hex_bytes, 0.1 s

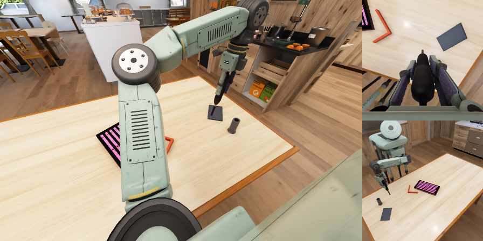R 174 275 466, -10 99 0, 71 7 70, 31. Base. Head -26 45. Camera 550, 0 71 71, 100 0 0

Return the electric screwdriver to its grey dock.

75189E8047E27DA803FED800800800800800
